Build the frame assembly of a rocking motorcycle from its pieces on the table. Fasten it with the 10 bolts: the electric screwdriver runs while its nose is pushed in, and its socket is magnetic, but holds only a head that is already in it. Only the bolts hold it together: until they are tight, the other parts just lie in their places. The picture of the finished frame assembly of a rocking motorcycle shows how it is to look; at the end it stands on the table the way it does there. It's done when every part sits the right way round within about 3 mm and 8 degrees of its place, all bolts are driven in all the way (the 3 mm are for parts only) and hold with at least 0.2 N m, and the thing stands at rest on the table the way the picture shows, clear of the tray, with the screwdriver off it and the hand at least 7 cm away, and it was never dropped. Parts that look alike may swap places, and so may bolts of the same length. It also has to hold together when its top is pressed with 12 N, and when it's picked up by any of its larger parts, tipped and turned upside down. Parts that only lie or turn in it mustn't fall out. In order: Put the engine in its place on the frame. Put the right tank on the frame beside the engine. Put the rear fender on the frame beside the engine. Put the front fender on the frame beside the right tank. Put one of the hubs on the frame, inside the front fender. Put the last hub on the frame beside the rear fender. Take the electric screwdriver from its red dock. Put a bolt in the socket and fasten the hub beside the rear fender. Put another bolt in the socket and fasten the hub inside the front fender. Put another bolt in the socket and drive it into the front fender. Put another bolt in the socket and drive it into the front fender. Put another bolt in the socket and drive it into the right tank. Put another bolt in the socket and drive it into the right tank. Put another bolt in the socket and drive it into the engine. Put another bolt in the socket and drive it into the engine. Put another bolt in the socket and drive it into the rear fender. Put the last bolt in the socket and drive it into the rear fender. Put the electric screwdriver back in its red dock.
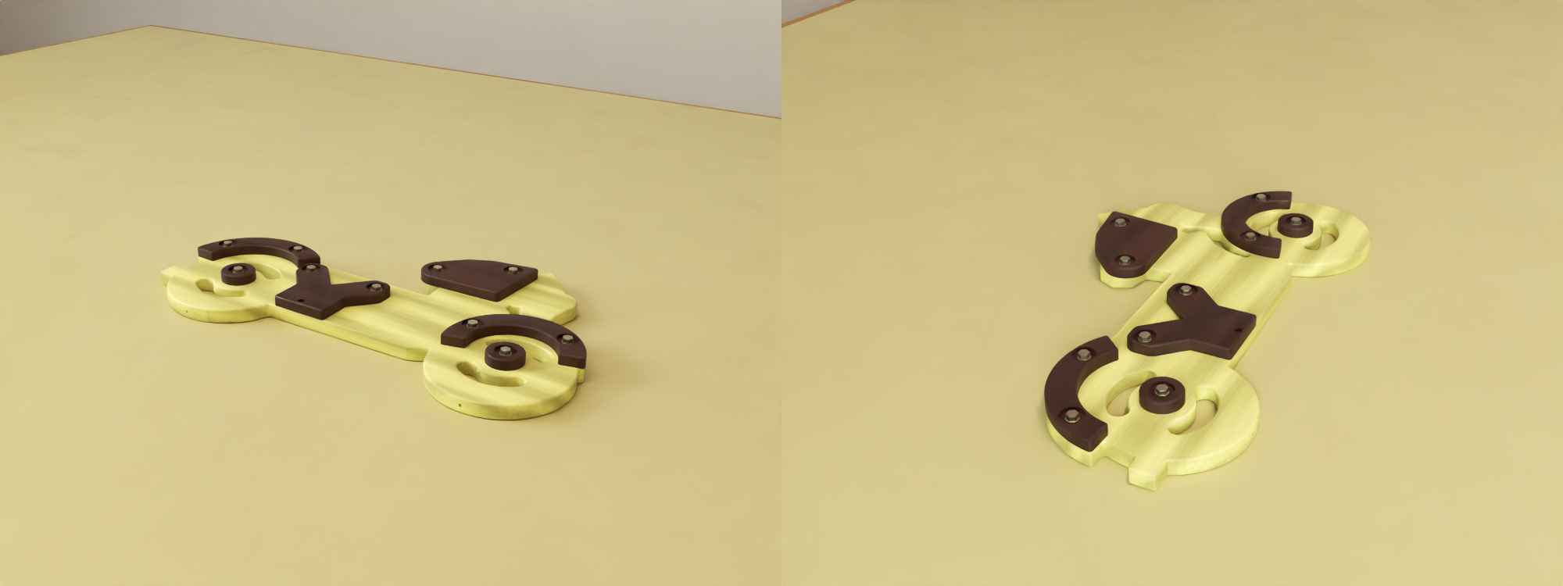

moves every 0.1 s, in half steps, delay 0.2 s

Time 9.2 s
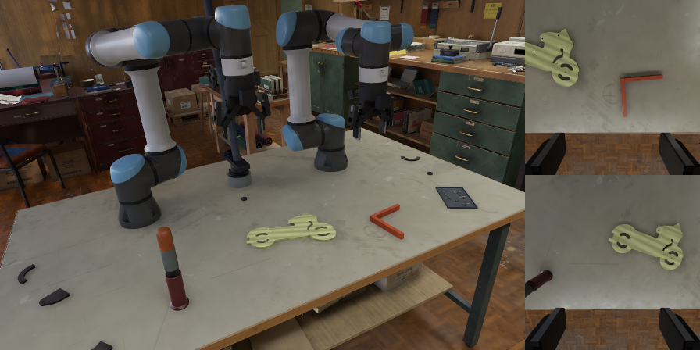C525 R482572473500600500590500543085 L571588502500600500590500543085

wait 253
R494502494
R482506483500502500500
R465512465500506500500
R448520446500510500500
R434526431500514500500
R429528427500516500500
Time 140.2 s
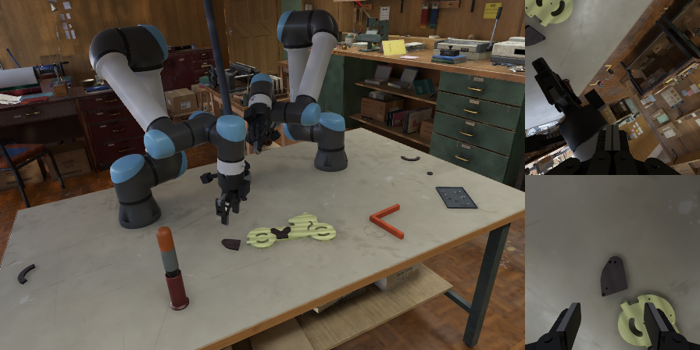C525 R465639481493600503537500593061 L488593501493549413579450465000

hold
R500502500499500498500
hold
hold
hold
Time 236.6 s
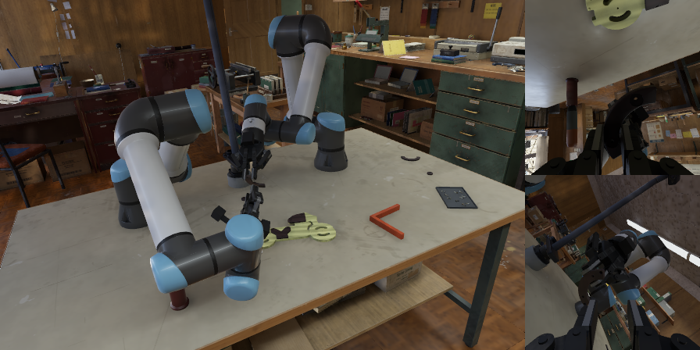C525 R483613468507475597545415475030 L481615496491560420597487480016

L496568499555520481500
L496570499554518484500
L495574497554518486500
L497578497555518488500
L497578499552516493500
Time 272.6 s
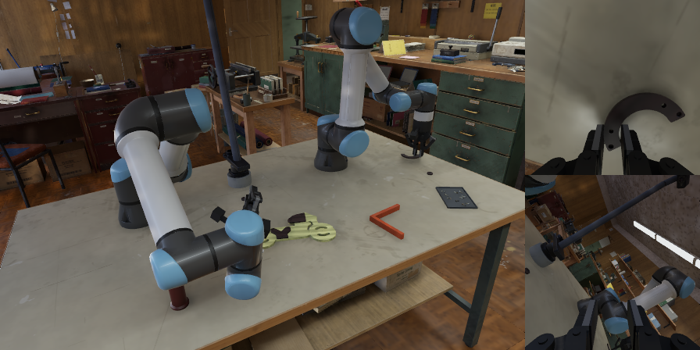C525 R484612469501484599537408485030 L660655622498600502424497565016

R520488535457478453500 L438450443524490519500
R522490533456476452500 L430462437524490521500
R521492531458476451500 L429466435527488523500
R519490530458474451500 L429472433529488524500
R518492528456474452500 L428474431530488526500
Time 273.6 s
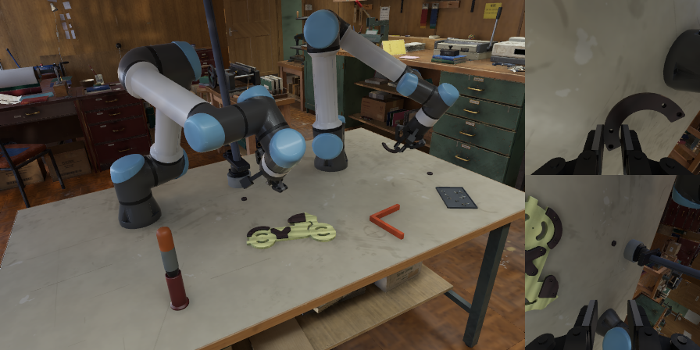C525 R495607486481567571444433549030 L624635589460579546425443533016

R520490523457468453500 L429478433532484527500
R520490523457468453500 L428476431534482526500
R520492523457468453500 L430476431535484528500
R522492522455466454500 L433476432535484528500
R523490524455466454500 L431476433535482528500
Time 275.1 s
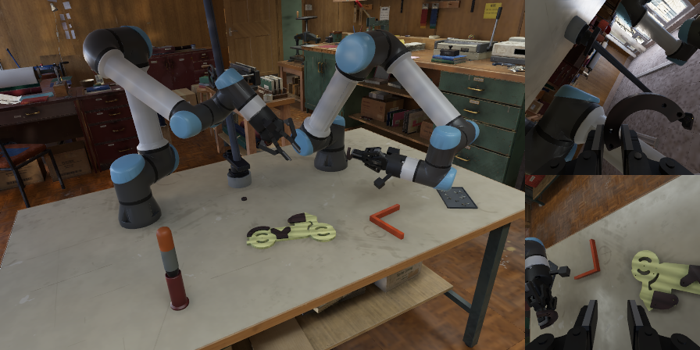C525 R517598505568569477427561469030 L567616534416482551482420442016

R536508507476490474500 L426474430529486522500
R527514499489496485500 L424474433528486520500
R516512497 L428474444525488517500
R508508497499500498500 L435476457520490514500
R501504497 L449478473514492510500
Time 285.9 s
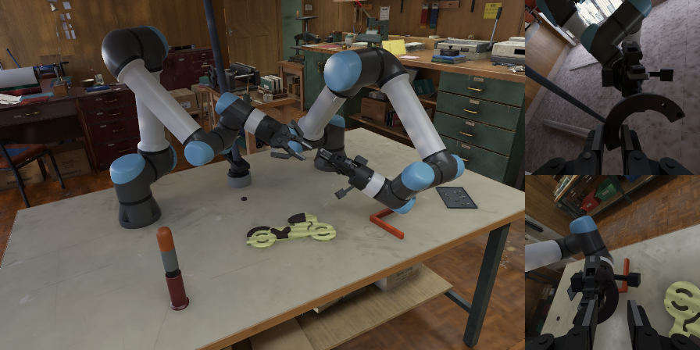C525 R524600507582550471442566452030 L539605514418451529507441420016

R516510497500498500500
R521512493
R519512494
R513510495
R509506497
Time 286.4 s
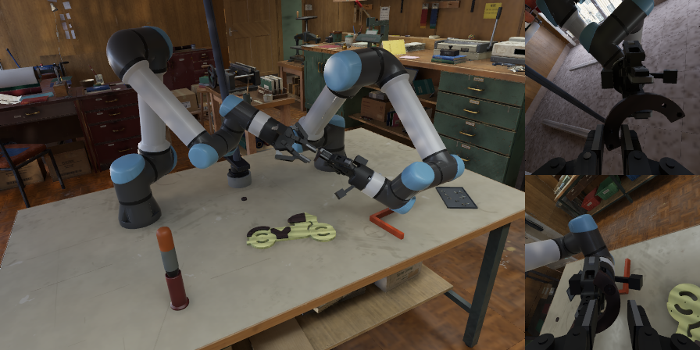C525 R528602506582550471443566452030 L539605514418451529507441420016

hold
R502500499
R500500500500500500470
hold
hold
hold
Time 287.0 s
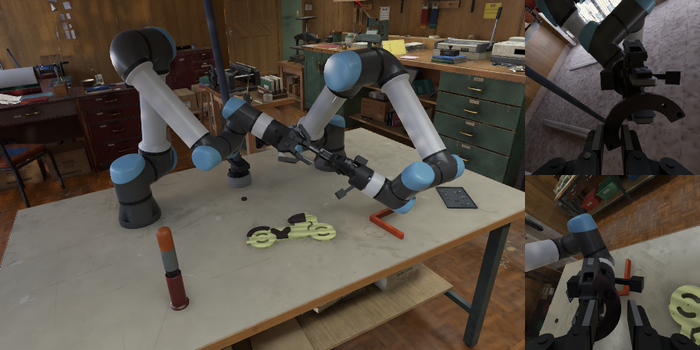C525 R530603505582550471443566452030 L539605514418451529507441420016

hold
hold
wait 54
R489494504
R475488506501500502500 L500500500500500500514
R455490498511506509500 L502500499500500500513
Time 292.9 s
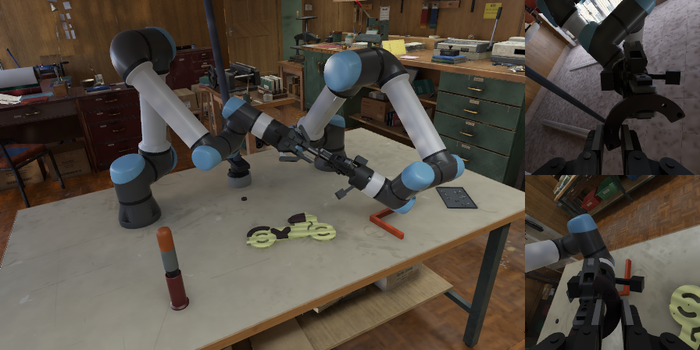C525 R529602505582550471443567452017 L539605514418451529507440420016

R439502481526514514500
R445526462537520521500
R500500500500500500500 L500500500
hold
L500500500
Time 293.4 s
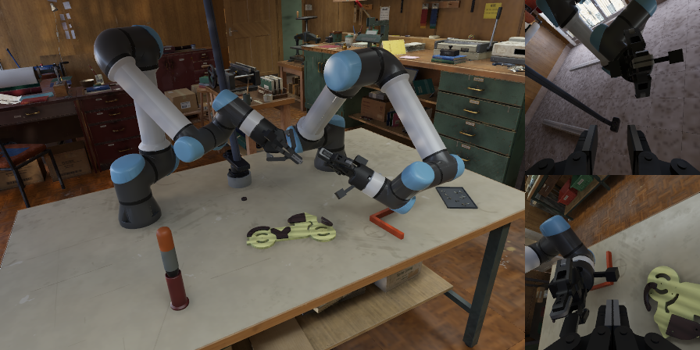C525 R520603502576559473435568465000 L539605514418451529507440420030

hold
L500500500
hold
hold
hold
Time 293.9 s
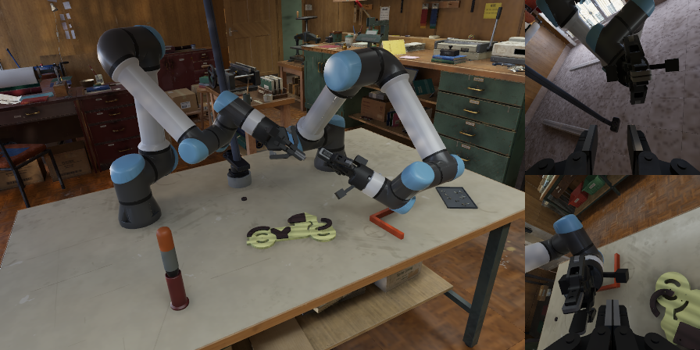C525 R521602504578556472437568461000 L539605514418451529507440420030

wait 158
R502504499504506499500 L508502506499500498500
R506512500508516497500 L522506516496502493500
R515522499515532495500 L541510528492502488500
R521532499525550492500 L561514543485504482500
R523538499531564492500 L577518552480506473500
R521538499535570490500 L584520556478506467500
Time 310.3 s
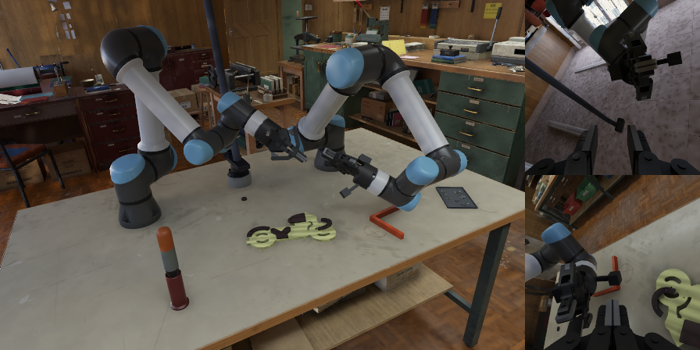C525 R523604504575557467435571473000 L544606517416455531504438422030

R521534499534570488532 L584522556478508465500
R519534500534572488500 L584522556475510464500
R517534501535572490500 L582522555473510465507
R517532501535572490500 L581522553473508463500
R515530501535572490500 L583522552474510460500
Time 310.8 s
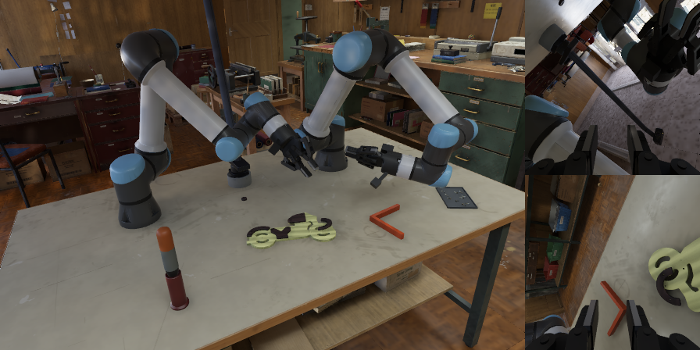C525 R529615503553565445446575537032 L566612532410486541481426435030

R516530503537572490500 L583522552471510459500
R516532503537570490500 L581522551471510459500
R516530503536572488500 L581522551471510459500
R514532504536572488500 L580522549473510458500
R516532503539570489500 L580522549473510457500
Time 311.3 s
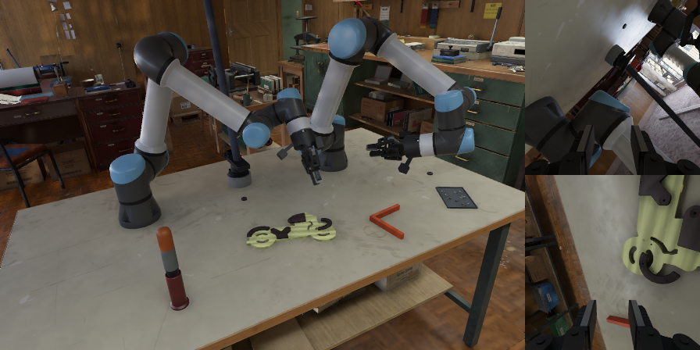C525 R533623504521580444494558581032 L588618545415528545452424456037

R516534503539568489500 L580522549473512457500
R516534503537570490500 L582522550471512459500
R516536505537570490500 L582522550471510459500
R518540504536570488500 L582522550473510458500
R520540502534564488500 L582522550473510458500
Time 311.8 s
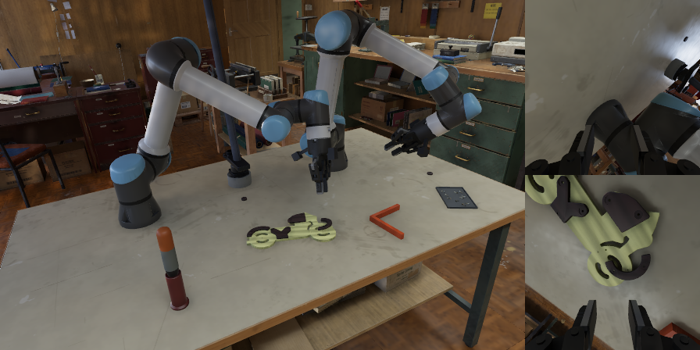C525 R538633505499595470560524576032 L612625560438569537422441481037

R517536501530556490500 L583522552474508460500
R511530502523542492500 L583522552476508460500
R507522502517528494500 L586522553476510460500
R504514501509516497500 L587524551476508462500
L585526551478508465500
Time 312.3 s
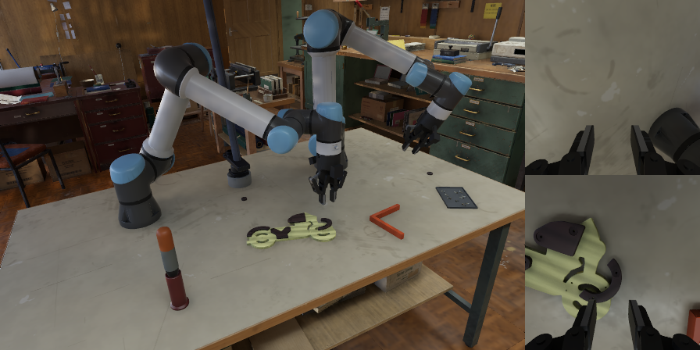C525 R542643506498600497592503540032 L635631574469593520405469498037

R500502500 L580526549481508468500
R500500500501500497500 L572524543484506472500
L556522534488504479500
R500500500500500500500 L537522521493502485500
L518516511
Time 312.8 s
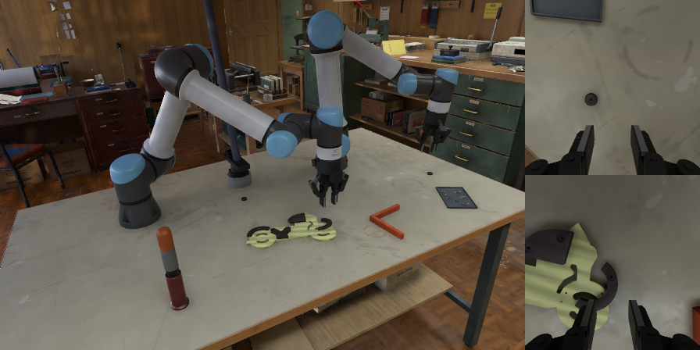C525 R542644506500600500594500535032 L654637585493600504400493506037

L508508504499502496500
hold
hold
hold
hold
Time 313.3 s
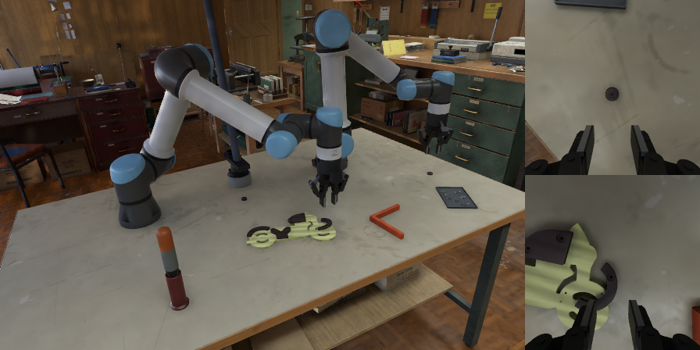C525 R542644506500600500594500535032 L659640589500600500400500508037

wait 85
R500500500500500500495
R499502498500508500500
R496504495499518498500
R494510487498538494500
R492514482497560492500
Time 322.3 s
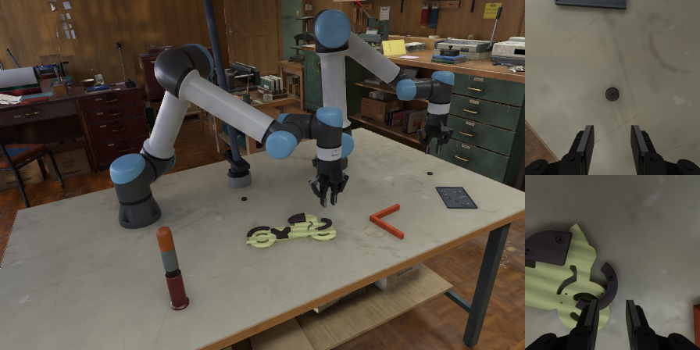C525 R542644505500600500596500529027 L659640588500600500400500508037

R492518482497574492500
R492516482497580491500
R491518480497584491500
R493520479496586489500
R494524483497582491500
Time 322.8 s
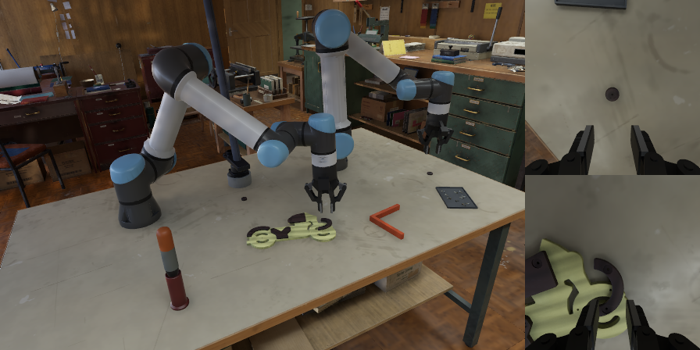C525 R540649500506600495593493463027 L659640588500600500400500508037

R497528486497572491500
R498530488498550494500
R500526494499522496500
R501518497
R502514499500500500500
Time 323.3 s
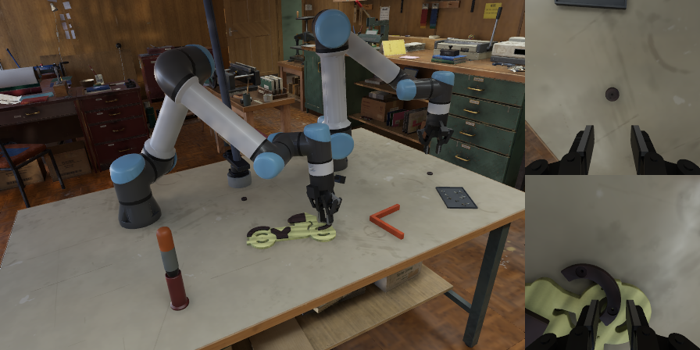C525 R539655497508599490560487421027 L659640588500600500400500508037

R502512499
hold
R500502500
hold
hold
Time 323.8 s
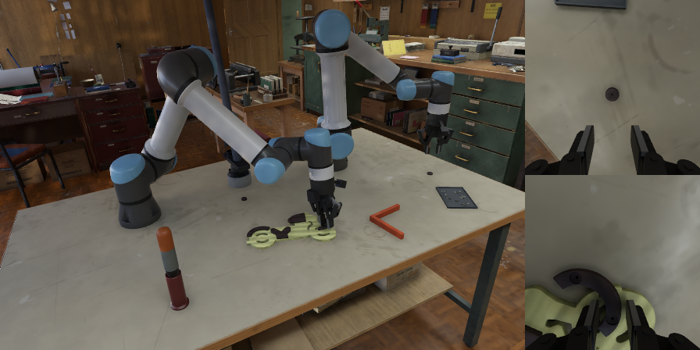C525 R539658496508599489559487421027 L659640588500600500400500508037

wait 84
R500502500500500500473
hold
hold
hold
hold
hold
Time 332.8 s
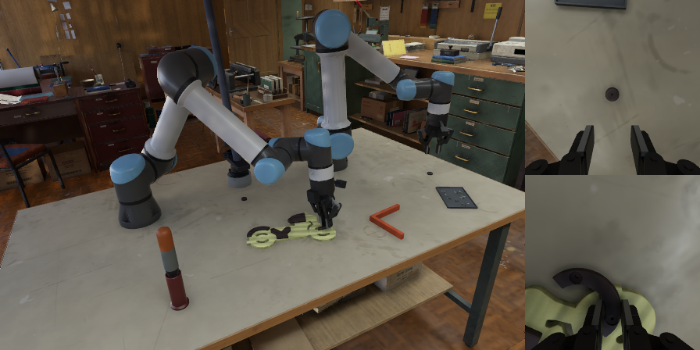C525 R539659496508599489559487421016 L659640588500600500400500508037

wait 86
R500498500
R500484500500496500500
R500470500498488501500
R500462500497458505500
R499466503499426511500
R499466503498410513500
R499470504498404513500
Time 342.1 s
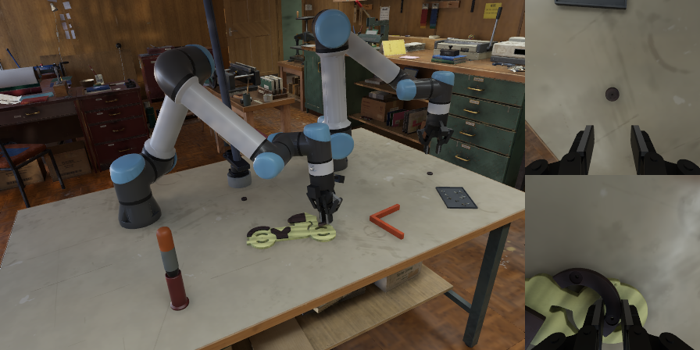C525 R539653496508599489571486431016 L659640588500600500400500508037

R499474509498402513500
R496480512498402511500
R497494516498402511500
R495512516498404513500
R496524512496402514500
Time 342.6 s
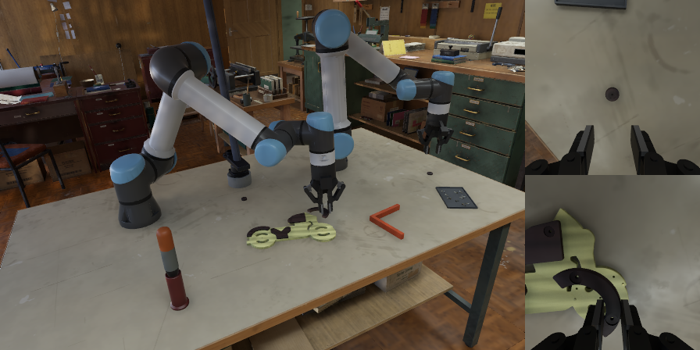C525 R539645499505600493598497521016 L659640588500600500400500508037

R496528508498402511500
R499532504498406511500
R501536502498414511500
R501532502498446507500
R498524501498480501500
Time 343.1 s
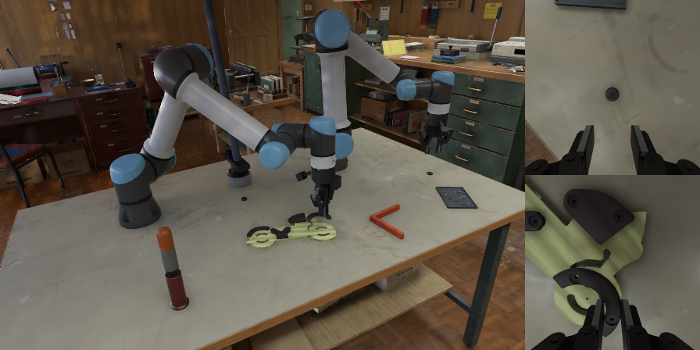C525 R538651501500600492552507585016 L659640588500600500400500508037

R498514501
R500504500500500500500
hold
hold
hold
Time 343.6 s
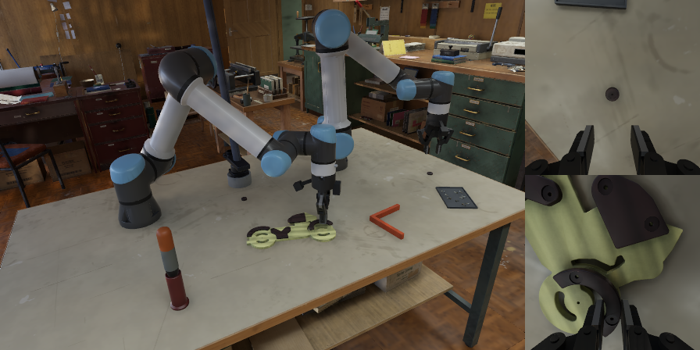C525 R538657501499600491530509595016 L659640588500600500400500508037

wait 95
R500502500
R500506500502498499500
R499508498
R499510498
R500508500
R498508501
